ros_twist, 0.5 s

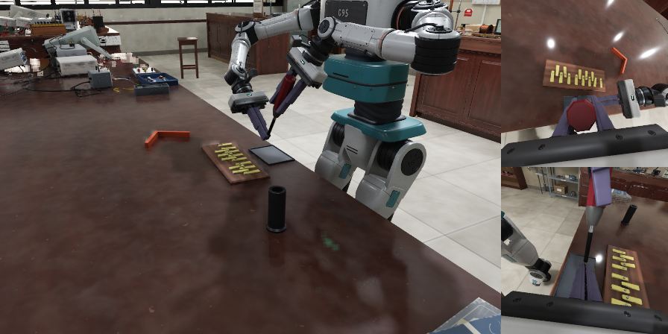R 403 -27 68, -6 78 -63, 100 8 0, 2. L 405 53 190, 38 -42 -83, 8 -87 48, 33. Base. Camera 973 1037 489, -40 -82 -40, -90 44 0

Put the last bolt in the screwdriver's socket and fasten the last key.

right_twist: {linear: {x: 0.000, y: 0.000, z: 0.000}, angular: {x: 0.00, y: 0.00, z: 0.00}}
right_gripper: {position: 0.000}
left_twist: {linear: {x: 0.001, y: -0.007, z: 0.002}, angular: {x: 0.00, y: 0.00, z: 0.00}}
left_gripper: {position: 0.000}
cmd_vel: {linear: {x: 0.000, y: 0.000}, angular: {z: 0.000}}
